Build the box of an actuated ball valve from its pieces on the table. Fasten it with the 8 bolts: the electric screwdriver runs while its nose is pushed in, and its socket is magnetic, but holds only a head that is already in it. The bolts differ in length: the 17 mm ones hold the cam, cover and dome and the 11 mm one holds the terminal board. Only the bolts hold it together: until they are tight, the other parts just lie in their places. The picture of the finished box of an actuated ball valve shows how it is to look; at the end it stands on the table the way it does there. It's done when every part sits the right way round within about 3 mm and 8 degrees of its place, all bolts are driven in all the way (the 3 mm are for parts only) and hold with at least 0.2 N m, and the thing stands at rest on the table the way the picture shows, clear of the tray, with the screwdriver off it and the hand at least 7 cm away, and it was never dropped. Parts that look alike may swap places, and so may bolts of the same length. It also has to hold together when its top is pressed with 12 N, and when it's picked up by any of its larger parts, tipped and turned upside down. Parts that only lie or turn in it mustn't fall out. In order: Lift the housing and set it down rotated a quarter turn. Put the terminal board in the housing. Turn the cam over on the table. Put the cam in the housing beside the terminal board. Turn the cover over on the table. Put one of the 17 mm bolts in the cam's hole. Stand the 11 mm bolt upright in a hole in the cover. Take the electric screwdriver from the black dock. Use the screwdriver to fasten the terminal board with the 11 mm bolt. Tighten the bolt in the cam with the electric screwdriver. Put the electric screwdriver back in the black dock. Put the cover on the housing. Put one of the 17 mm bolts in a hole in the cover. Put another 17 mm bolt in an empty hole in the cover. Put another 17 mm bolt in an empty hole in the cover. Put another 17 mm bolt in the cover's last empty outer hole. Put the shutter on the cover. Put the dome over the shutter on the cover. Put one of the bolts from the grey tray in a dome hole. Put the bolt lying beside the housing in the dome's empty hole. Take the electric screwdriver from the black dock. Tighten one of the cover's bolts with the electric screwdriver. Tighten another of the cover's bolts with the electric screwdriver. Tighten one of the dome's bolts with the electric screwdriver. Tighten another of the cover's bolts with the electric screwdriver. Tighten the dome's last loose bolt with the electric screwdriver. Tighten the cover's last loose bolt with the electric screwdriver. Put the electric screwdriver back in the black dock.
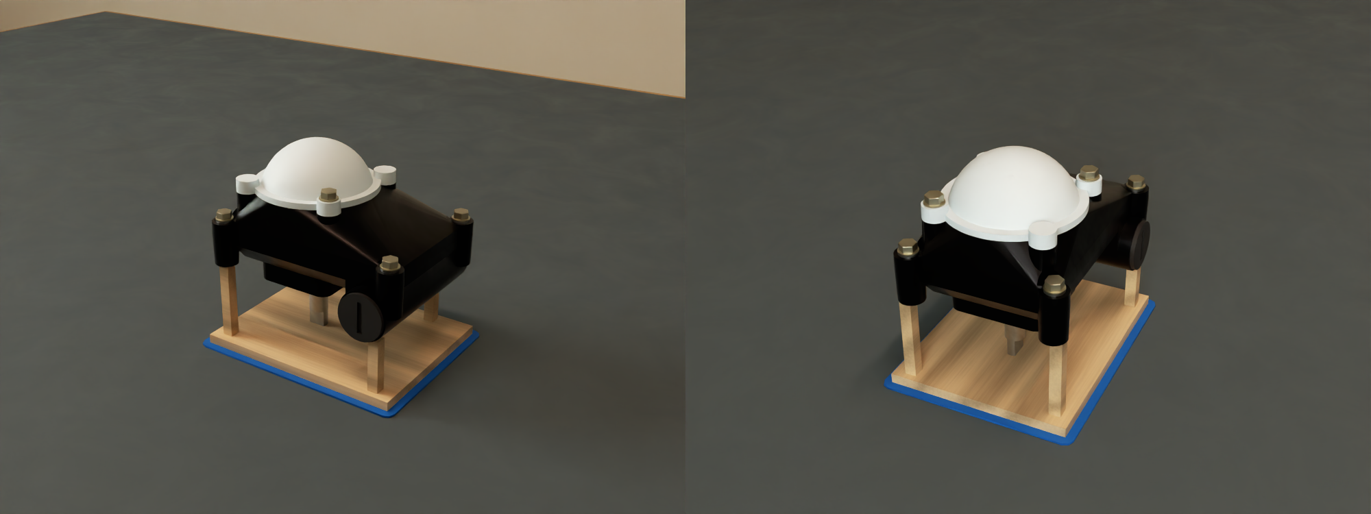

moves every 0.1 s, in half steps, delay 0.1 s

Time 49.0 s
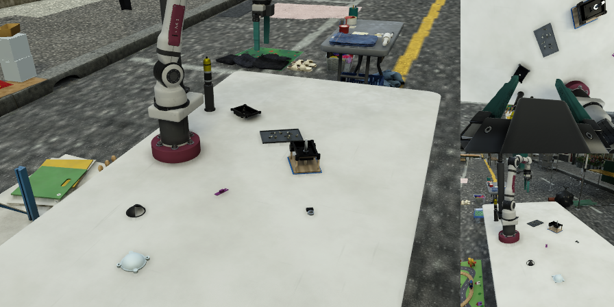C528 R523615658505600500463502407080

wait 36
R502502496500496500500
R507508485500490500500
R512518469500478500500
R519532453498464500500
R526546438498452500500
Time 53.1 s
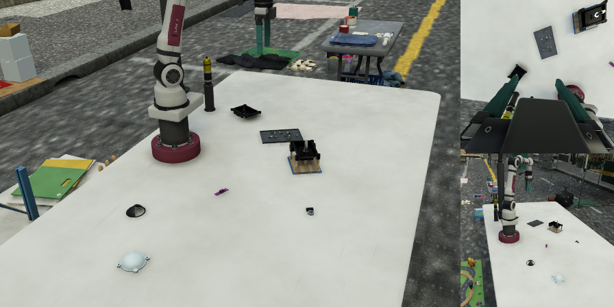C528 R525617654505600501474502404080

R531558424498440500500
R532562418498434500500
R536562417498432500500
R538560417498432500500
R538558415498432498500
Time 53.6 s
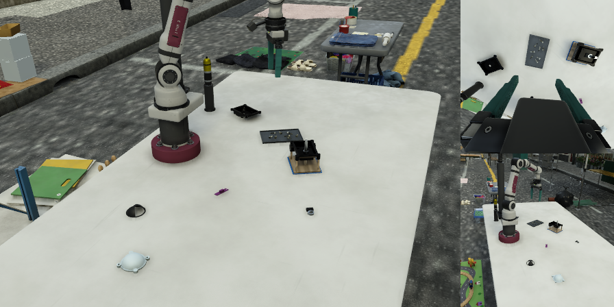C528 R534633634502600503529503404080

R538556413498430498500
R540554415500430498500
R542552417500430498500
R540554417498430498500
R538560415498428498500
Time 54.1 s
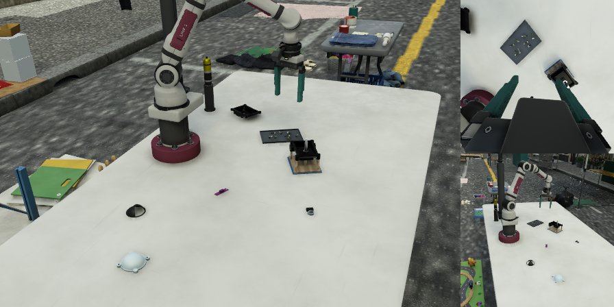C528 R544647613500600506580504440080

R536562415498428498500
R532558418498430498500
R529552426500438496500
R526542440500450496500
R519528459498464498500
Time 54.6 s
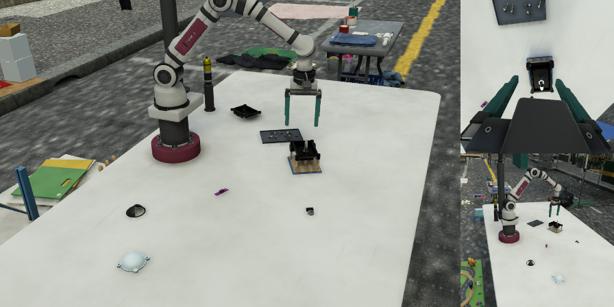C528 R551662592497600506600503497080

R510516475498478498500
R505508490
hold
R502500500
hold
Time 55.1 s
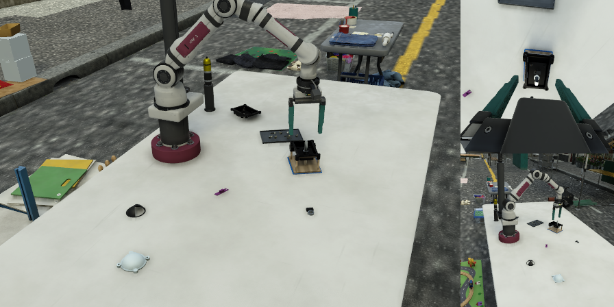C528 R553666588497600505599502510080

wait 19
R500502498
R500508496
R500514496
R498522496
R500528496
R500536498
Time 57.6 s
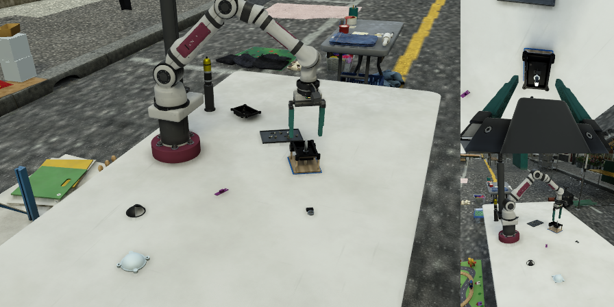C528 R553668587497600504599502510080

R500538498
R500536500
R498532500
R498528500
R500522500
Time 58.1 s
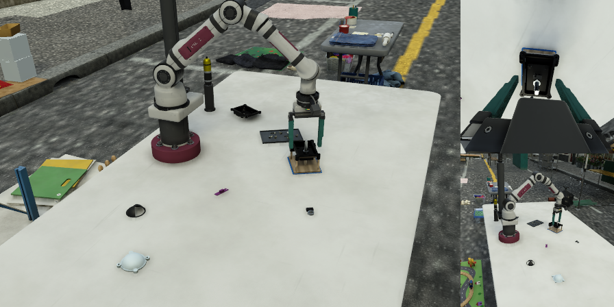C528 R553678587497600505599503510080

R502514502
hold
R500502500
R500500500498500500460
R500500500498500500460
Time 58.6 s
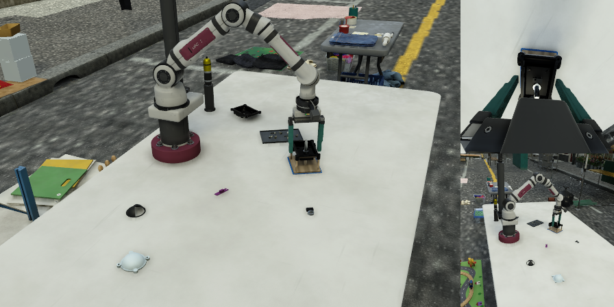C528 R553681587497600505599502510080

R500500500500500500460
R498500500500500500460
R498500500500500500490
R498500500500500500490
R498500500500500500490
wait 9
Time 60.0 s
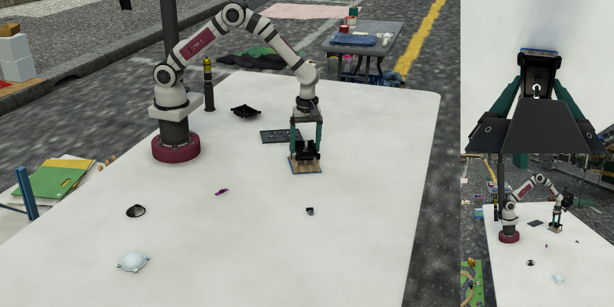C528 R553681587497600504599502510068

hold
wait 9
R498496498
R498492498500502500500
R494488500500508500500
R492484503500516500500
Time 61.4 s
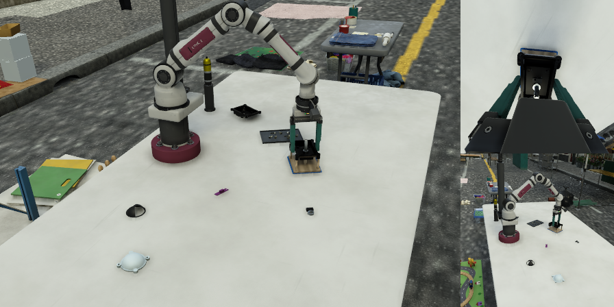C528 R553681587498600504599502510068

R488482505500526500500
R484486505500534500500
R480490505502542502500
R478494508502548502500
R476496508500550500500
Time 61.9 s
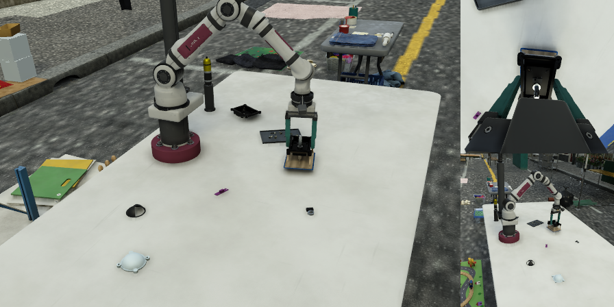C528 R549677588499600504599502484068

R476496508500550500500
R475496510500550502500
R477494510500550502500
R477496510500550502500
R476496508500550500500
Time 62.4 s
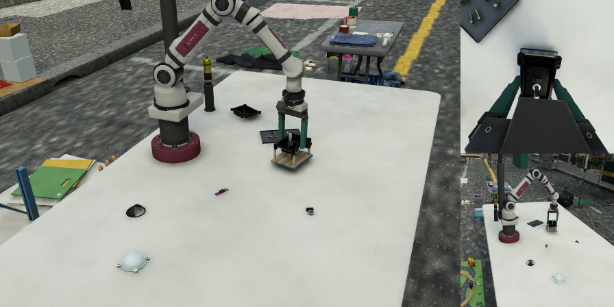C528 R543676590501600504578502438068

R478498508500550500500
R477498510500550502500
R476498508500550502500
R476496508500550500500
R478496508500550500500
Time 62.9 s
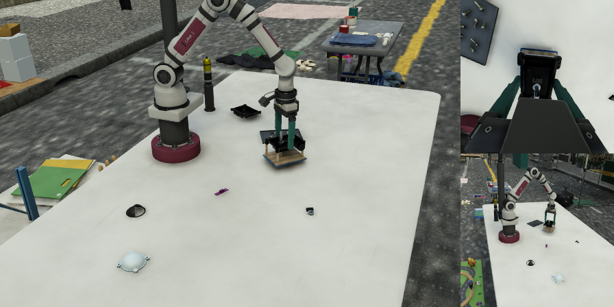C528 R537676592502600503546502411068

R478500506500546500500
R480506505502538502500
R484510503502530500500
R490514503500518500500
R496514500500508500500
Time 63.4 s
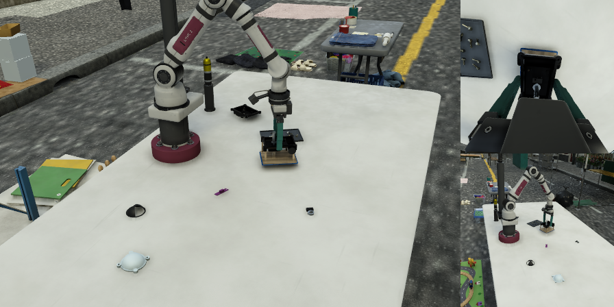C528 R532678593504600503508502400068

R500510500
R500508502500502500500
R500504502
hold
hold
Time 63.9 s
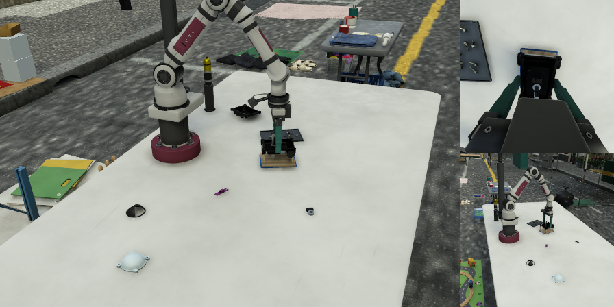C528 R532680593503600502505502400068

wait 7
R500500500
R500502500
R500504500
R500504500
R500504500
R500504502
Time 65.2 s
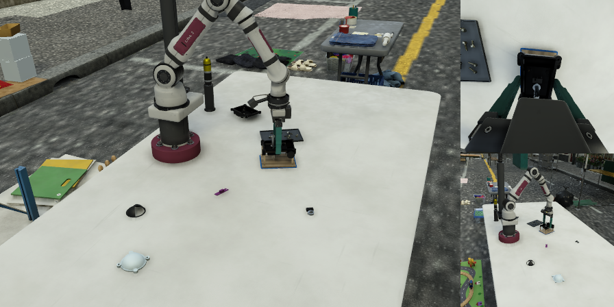C528 R532681593504600502505502400068

R500498500
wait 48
R500500500500500500514
hold
hold
hold
hold
hold
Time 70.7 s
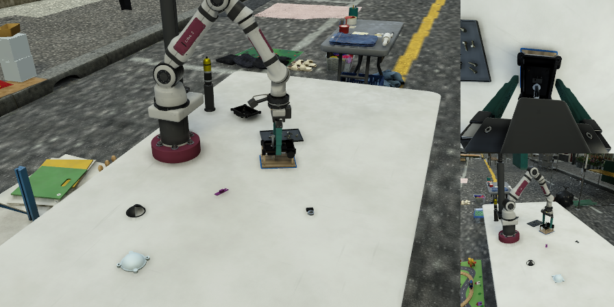C528 R532681593504600502505502400080

R500498500
R500492500
R500480502
R498466502
R494458500500500500460
R483458493500504500460
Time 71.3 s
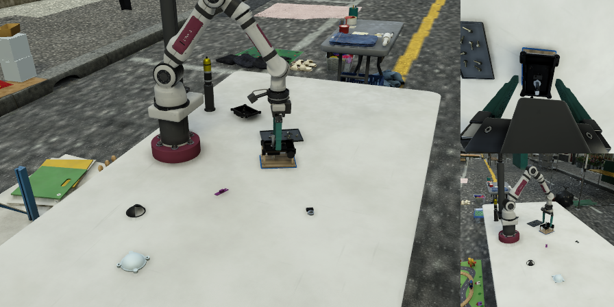C528 R532676593504600502505502400080

R469466484500508502460
R448484476500514502460
R431502467500520502462
R419514458500528502500
R414520450500534502500
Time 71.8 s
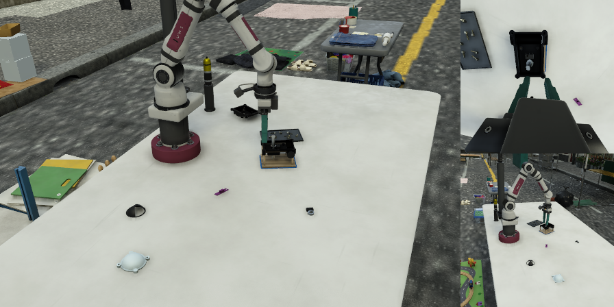C528 R519671587504600502493503400024

R416526444498538502500
R419530438498540502500
R425532429498544502500
R432532423498546502500
R440532418498544504500
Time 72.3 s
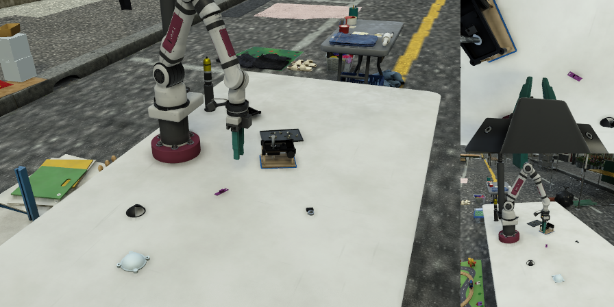C528 R498678571505600502458504409021

R448530415498542504500
R458526423496536502500
R469520434496530502500
R480512449496520502500
R487508465498512502500
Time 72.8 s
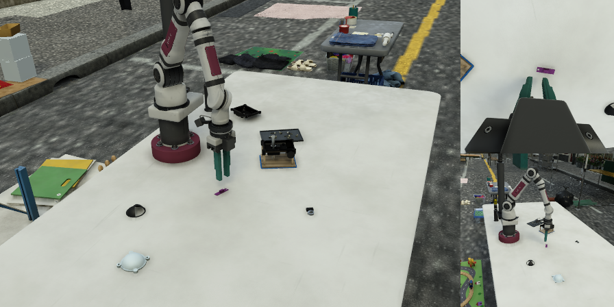C528 R487685552504600501431503427021

R493504482
hold
hold
hold
hold
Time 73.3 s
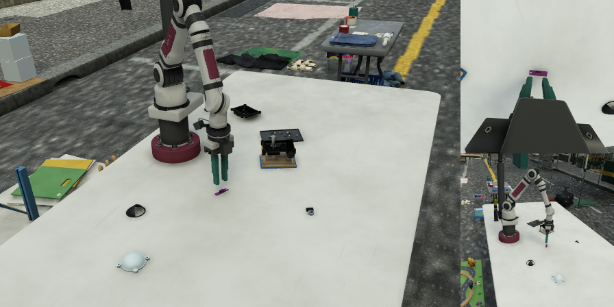C528 R485685549503600500429502430021

hold
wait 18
R500508498
R500520494500502500500
R498526494
R500526496
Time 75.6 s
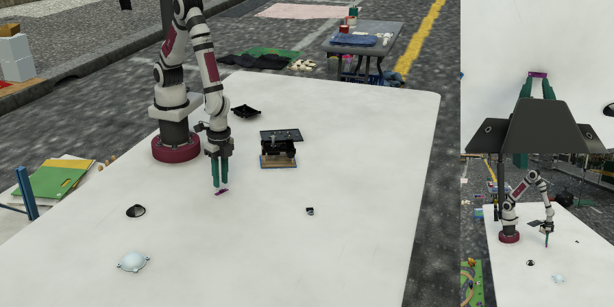C528 R485688548503600500428502430021

R500518498
R500508500
R500502500
hold
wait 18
R500504500
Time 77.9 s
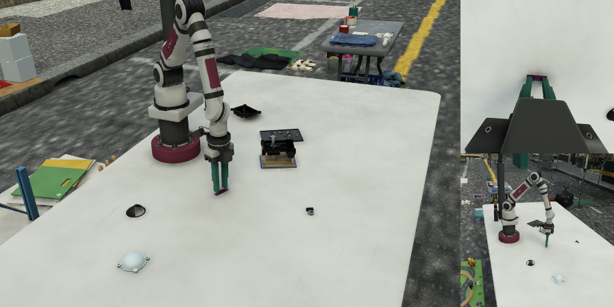C528 R485691548503600500428502430021

R500506500498500498500
R502508502
R502510502500500500500
R500510502
R500508500
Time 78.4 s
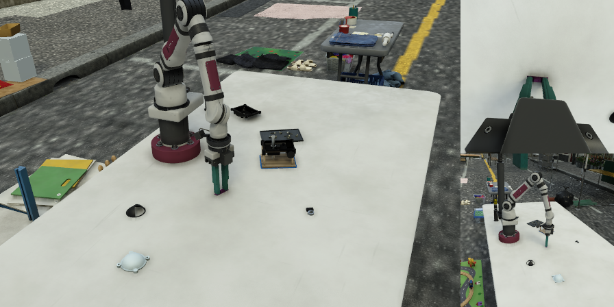C528 R485693548504600499428502430021

R500500500
hold
hold
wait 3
R500500500500500500479
hold
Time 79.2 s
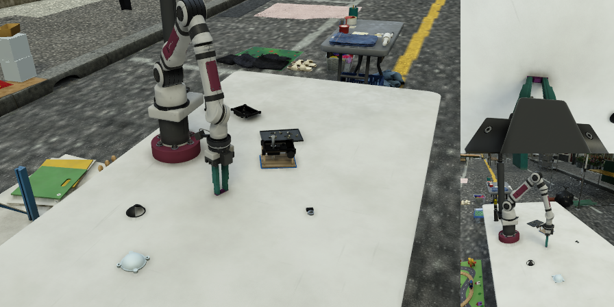C528 R485693548504600499428502430021

hold
hold
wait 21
R500498500
R500492500
R504482502500498500500
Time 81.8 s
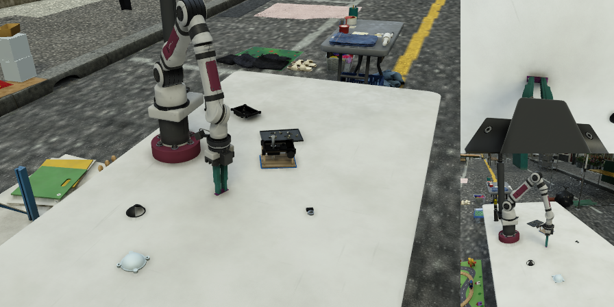C528 R485693548504600499428502430013

R512472505500494500500
R525464512502488502500
R543456517502482502500
R560454524504474504500
R574458533504468504500
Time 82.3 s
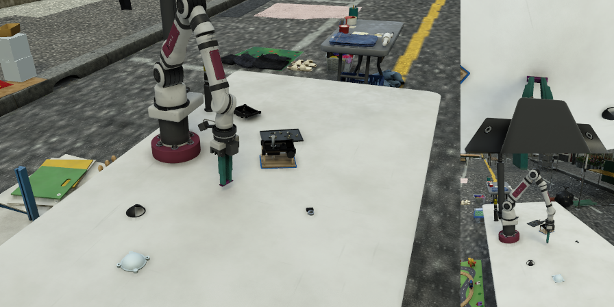C528 R491685550503600500434501425013

R579462543504466504500
R580466549504464502500
R576468555506464502500
R575472563506466504500
R571478569504466504500
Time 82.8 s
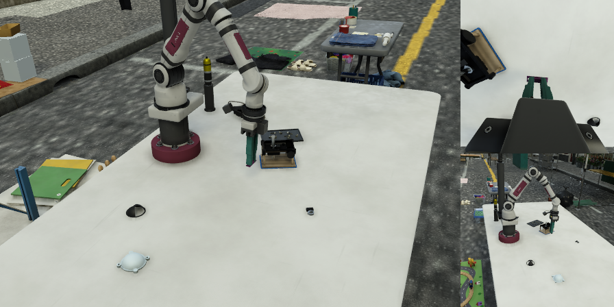C528 R511675561498600502460501408013

R569482573504466504500
R565484576504466504500
R562484580504468504500
R556488578502470502500
R547496569502474502500
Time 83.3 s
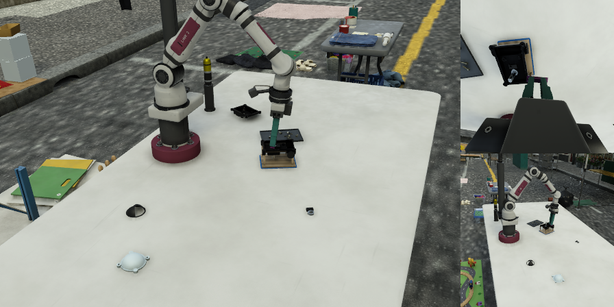C528 R529670580492600503489502401013

R534508554502480502500
R522520535502488500500
R513526517502494500500
R507530508
R502526502
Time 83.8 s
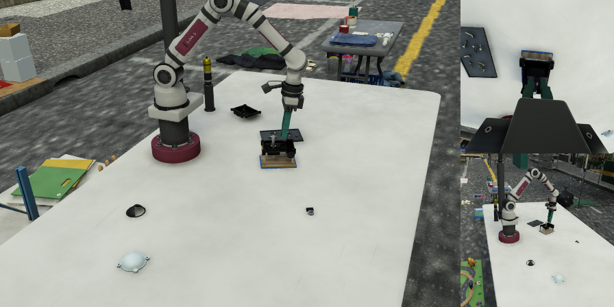C528 R537672592490599502505502400013

R500520502
R500512502
hold
R500502500
hold
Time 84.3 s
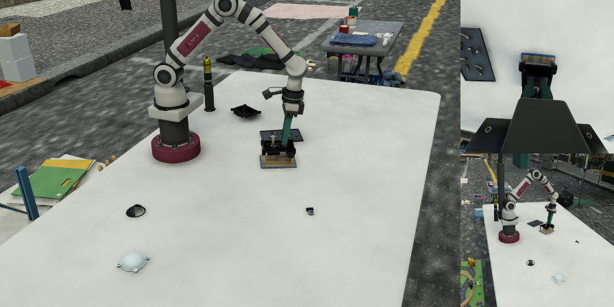C528 R537677593490599502505503400013

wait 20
R500504500
R500508500
R500510500502498500500
R500508500
hold
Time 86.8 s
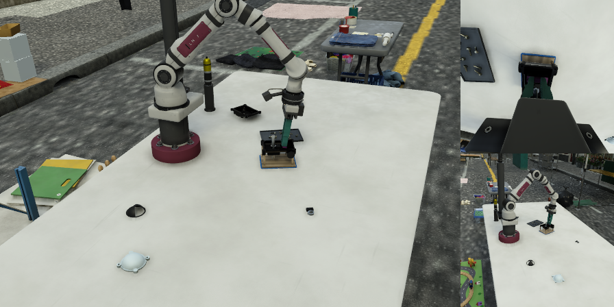C528 R537678593490599503505503400013

hold
hold
hold
hold
hold
hold
hold
hold
hold
R500500502
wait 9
R500502500
hold
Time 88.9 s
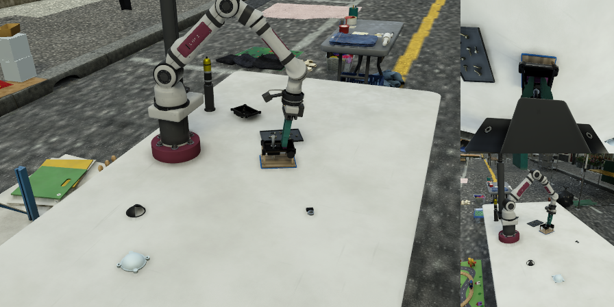C528 R537679593490599503506503400013

R500504502
hold
hold
hold
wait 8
R500500500500500500514
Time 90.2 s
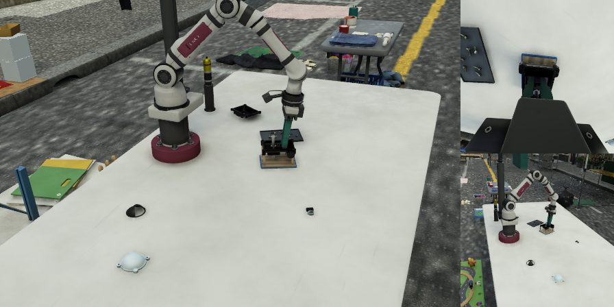C528 R537679593490599503506503400013

R500500500500500500504
hold
hold
hold
hold
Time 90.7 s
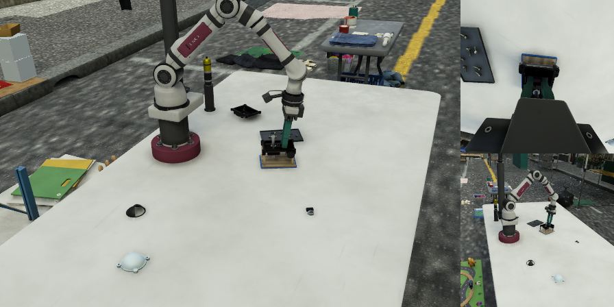C528 R537679593490599503506503400017

R500496500
R500482500
R500470500
R498462500
R498462500
R498464500
